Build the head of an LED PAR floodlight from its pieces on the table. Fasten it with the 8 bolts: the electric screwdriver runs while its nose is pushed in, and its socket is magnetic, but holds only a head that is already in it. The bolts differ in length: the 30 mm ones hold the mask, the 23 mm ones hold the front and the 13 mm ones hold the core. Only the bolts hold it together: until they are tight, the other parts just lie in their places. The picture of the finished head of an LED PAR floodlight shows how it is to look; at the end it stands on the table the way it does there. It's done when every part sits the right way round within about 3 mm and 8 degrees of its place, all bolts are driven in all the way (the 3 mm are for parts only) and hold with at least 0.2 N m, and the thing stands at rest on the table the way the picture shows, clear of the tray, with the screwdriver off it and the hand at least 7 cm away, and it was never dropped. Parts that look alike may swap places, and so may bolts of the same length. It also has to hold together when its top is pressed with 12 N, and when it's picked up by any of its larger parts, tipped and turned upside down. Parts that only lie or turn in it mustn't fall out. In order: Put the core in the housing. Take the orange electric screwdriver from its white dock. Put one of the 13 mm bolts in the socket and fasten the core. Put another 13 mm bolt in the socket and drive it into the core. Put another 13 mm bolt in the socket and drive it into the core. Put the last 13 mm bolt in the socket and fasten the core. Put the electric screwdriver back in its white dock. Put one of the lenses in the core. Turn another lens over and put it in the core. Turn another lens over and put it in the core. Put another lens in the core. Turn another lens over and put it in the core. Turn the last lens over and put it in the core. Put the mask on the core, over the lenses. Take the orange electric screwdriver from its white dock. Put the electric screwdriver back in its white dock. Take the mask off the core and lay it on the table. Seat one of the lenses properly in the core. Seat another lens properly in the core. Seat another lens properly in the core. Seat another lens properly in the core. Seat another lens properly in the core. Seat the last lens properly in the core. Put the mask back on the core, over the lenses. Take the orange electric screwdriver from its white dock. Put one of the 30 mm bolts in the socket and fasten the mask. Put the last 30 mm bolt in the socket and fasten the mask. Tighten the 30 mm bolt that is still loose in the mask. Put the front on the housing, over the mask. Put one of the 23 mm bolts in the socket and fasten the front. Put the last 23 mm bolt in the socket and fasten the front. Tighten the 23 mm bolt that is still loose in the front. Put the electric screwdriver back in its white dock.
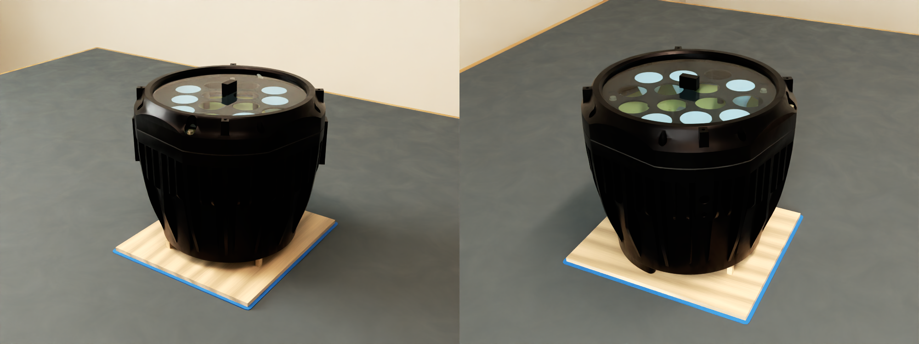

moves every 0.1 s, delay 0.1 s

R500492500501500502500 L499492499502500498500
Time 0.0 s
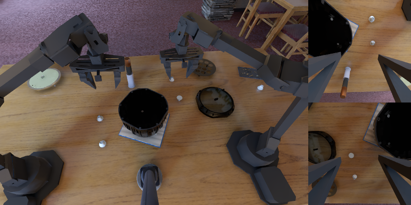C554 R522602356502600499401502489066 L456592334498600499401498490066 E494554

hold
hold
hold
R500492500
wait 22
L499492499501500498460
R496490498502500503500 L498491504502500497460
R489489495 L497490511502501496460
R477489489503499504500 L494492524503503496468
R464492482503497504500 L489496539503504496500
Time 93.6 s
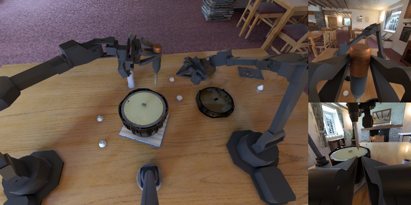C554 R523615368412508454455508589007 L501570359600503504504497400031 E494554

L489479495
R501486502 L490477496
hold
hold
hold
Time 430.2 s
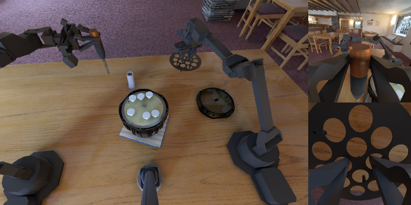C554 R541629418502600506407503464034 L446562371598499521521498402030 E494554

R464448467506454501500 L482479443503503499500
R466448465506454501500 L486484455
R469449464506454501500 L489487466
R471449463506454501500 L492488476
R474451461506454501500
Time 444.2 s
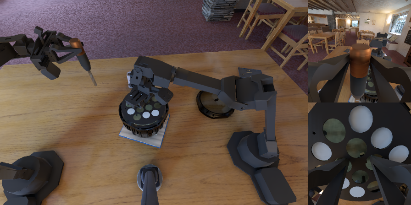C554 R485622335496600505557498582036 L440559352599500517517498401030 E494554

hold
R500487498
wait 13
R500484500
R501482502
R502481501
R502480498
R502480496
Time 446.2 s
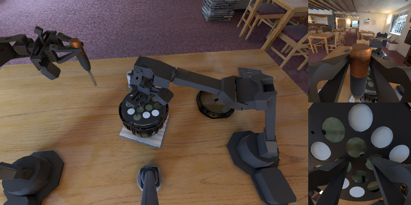C554 R486623335497600505557498582036 L440559352599500517517498401030 E494554

R501481495
R498484495
R494488496
R494489499
R494489503
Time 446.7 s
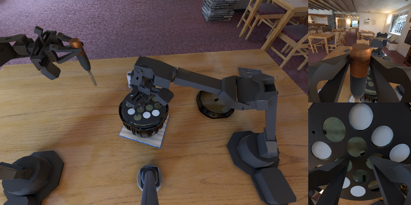C554 R486622334496600505557498582037 L440559352599500517517498401030 E494554

R496488505
R498488505
R501486505
R504484504
R503484502
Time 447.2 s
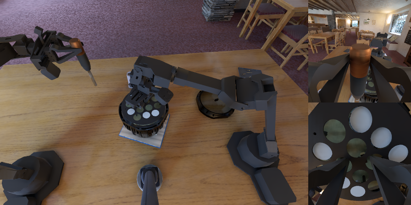C554 R485622335496600505557498582037 L440559352599500517517498401030 E494554

R500486499
R499487498
R498487498
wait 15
R499486499
R502483501
R502483502
R498487501
R495490500
R493490499
R494489497
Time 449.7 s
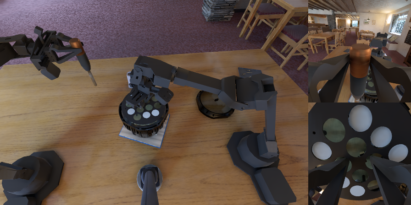C554 R486622335496600505557498582036 L440559352599500517517498401030 E494554

R498486495
R502483495501500503497
R504483497501500503509
R506483499501500503490
R506483501501500503514
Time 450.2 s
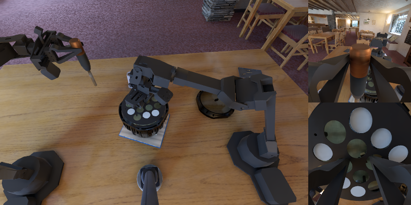C554 R485622335496600505557498582036 L440559352599500517517498401030 E494554

R503484503
R499488506
R497491506501500504495
R496491505501500504495
R496491503
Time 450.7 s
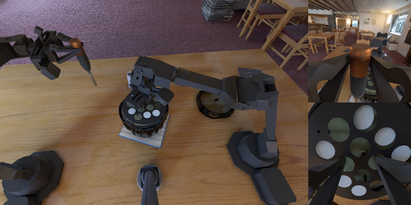C554 R486622334496600505556498582043 L440559352599500517517498401030 E494554

R496491500501500503495
R497491500501500503495
hold
R497491500501500503497
hold
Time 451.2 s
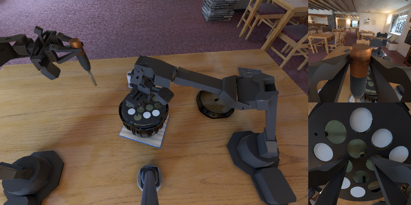C554 R485622335495600505557498582039 L440559352599500517517498401030 E494554

hold
R498491499501500502497
hold
R498491499501500502490
hold
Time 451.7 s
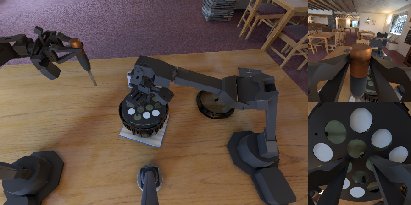C554 R486622335495600506557498582035 L440559352599500517517499401030 E494554

R497491499
R497491499500500503514
hold
R497491499501500503494
R498491502501501502495
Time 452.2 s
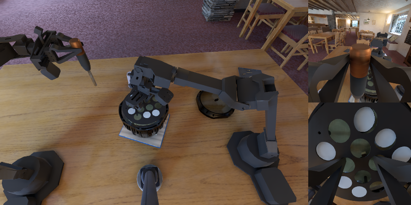C554 R485622334495600505556498583044 L440559352599500517517499401030 E494554

R498491502501501502495
hold
R498490501501501503496
hold
hold
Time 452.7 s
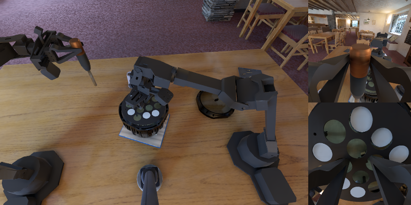C554 R485622335495600506557498582036 L440559352599500517517499401030 E494554

hold
R499489502
R501488503
R502487504
R504484502
R504483499
R502485498
R499487498
R497489498501500503500
R496489499
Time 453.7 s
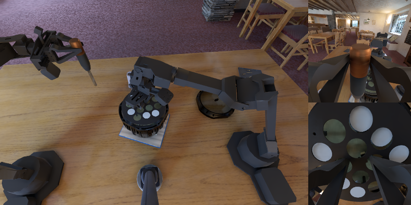C554 R485622335496600506557498582036 L440559352599500517517499401030 E494554

R496490502
R497489504
R498489505
R500487505
R503484505
R504483503
R501485501
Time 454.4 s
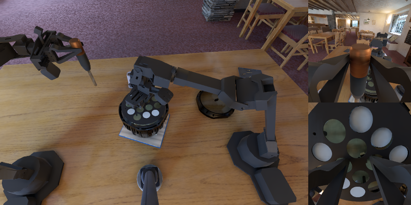C554 R486622335496600506557498582036 L440559352599500517517499401030 E494554

R499487499
R498488498
hold
hold
hold
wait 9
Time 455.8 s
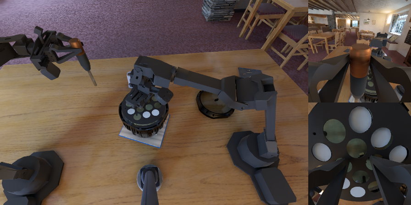C554 R485622335496600506557498582036 L440559352599500517517499401030 E494554

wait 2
R499487499
R501485502
R500484503
R497487501
R495489500
R494491498
R495490496
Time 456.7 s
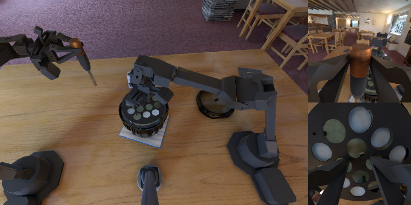C554 R485622335496600506557498582036 L440559352599500517517499401030 E494554

R498485495
R501482494
R503482497
R504482500
R505482501
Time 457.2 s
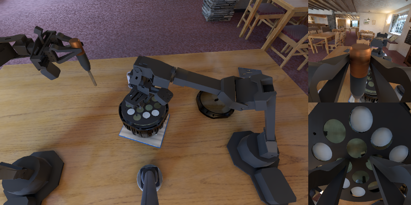C554 R486622334497600505557497582036 L440559352599500517517499401030 E494554

R503483503
R500486506
R497489506
R496489503
R496490500
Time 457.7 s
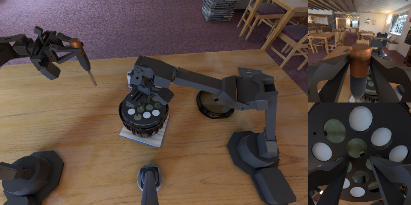C554 R486622335496600506557498582036 L440559352599500517517499401030 E494554

R496490499
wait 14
R498488501
R500485503
R502483501
R503482497
R502482495
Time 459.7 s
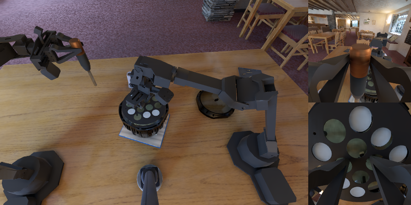C554 R486622335496600506557497582036 L440559352599500517517499401030 E494554

R501483494
R497485494
R494488496
R493489499
R493489503
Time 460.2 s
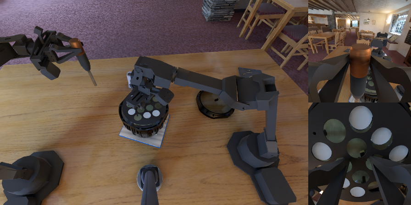C554 R486622334496600506557497582036 L440559352599500517517499401030 E494554

R495489505
R498487506
R502485506
R505484505
R503485501
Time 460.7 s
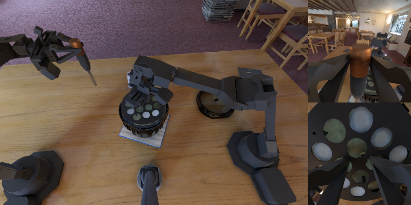C554 R485621335496600506557498582036 L440559352599500517517499401030 E494554

R501486497
R499485496
hold
hold
hold
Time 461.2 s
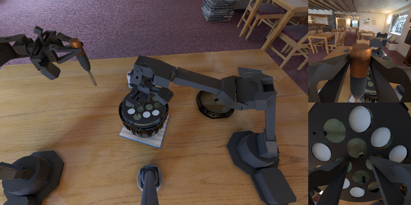C554 R486622335496600506557497582036 L440559352599500517517499401030 E494554

hold
hold
hold
hold
hold
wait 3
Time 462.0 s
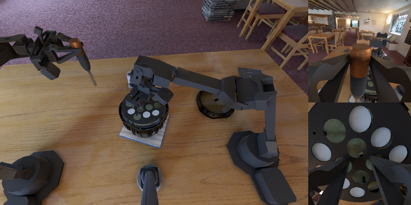C554 R486622335496600506557497582036 L440559352599500517517499401030 E494554

hold
hold
hold
hold
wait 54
R499485497501500504507
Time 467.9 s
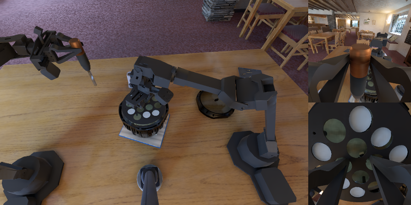C554 R486622335496600506557497582036 L440559352599500517517499401030 E494554

hold
hold
hold
hold
R500484497
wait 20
R499482497
R498480497501499504500
R498477496
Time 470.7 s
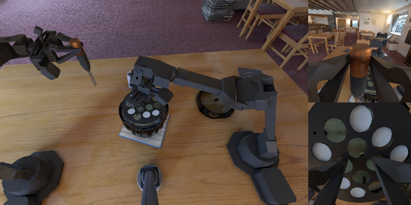C554 R486622335497600506557497582043 L440559352599500517517499401030 E494554

R497474496501498504500
R498477496
R499482496
R500488497
R500491497
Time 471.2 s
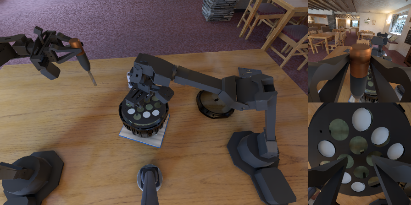C554 R486619335496600506557498582043 L440559352599500517517499401030 E494554

hold
hold
hold
R500483497501499504495
R500483497
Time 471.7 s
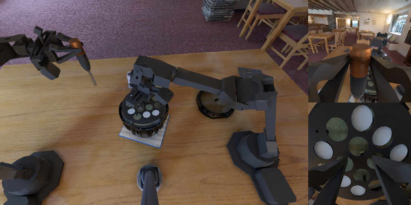C554 R486621335496600506556497582043 L440559352599500517517499401030 E494554

R500483497501499504495
R500483497501499504495
R500483497501499504495
hold
R500483497501499504495
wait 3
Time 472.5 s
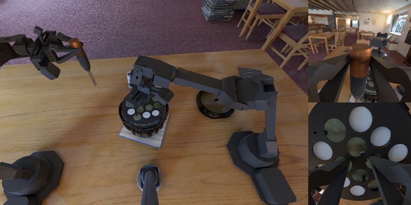C554 R486621335496600506556497583034 L440559352599500517517499401030 E494554

hold
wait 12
R500484499
R500484502
hold
R499483502
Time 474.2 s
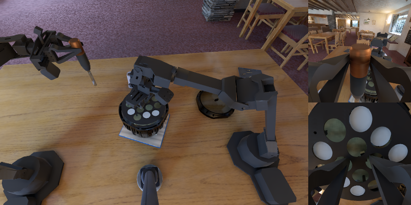C554 R486621334496600506556497583034 L440559352599500517517499401030 E494554

R499484503
R498485503
R496486501
R496486498
R498485497
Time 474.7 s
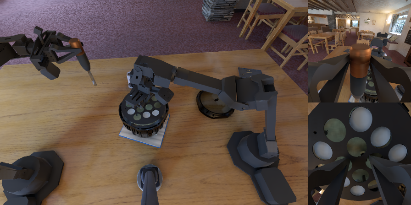C554 R485621335496600506556498583034 L440559352599500517517499401030 E494554

R499484497
R500484499
R499485502
R499485503
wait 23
R499483502
R500480502
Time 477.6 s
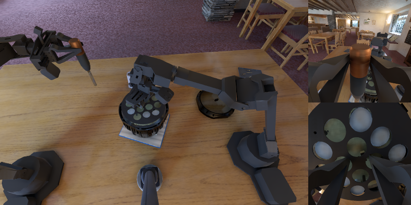C554 R486621335496600506556497583034 L440559352599500517517499401030 E494554

R500477502
R499475502
R499474502
R499476502
R499481502
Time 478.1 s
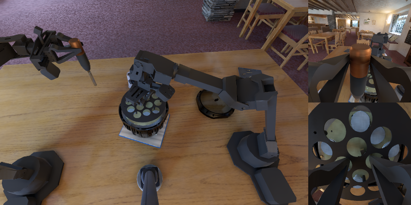C554 R486616334495600506556498583034 L440559352599500517517499401030 E494554

hold
hold
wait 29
R501488503500501503500
R506483507501504504500
R513479513501509505500
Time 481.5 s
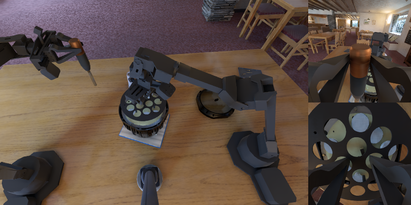C554 R486615335495600506556498583034 L440559352599500517517499401030 E494554

R521476523501516505500
R529472532501522506500
R538472540501528505500
R544473544500531505500
R549473544500533505500
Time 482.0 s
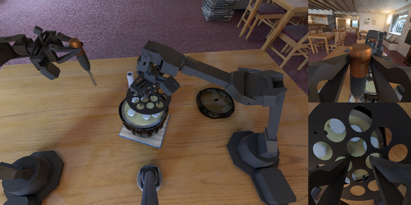C554 R495612344496600506575499566034 L440559352599500517517499401030 E494554

R550474541500533505500
R549475537501532505500
R548477532501531505500
R550479530501532504500
R554480528501534504500
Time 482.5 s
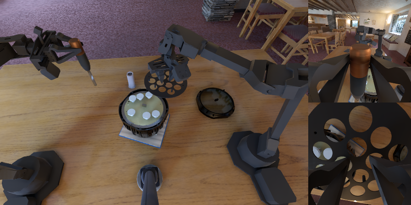C554 R511608358497600507595501531034 L440559352599500517517499401030 E494554

R559481527501536504500
R562482524501537504500
R564483521502538504500
R564484517502538504500
R565486512502538504500
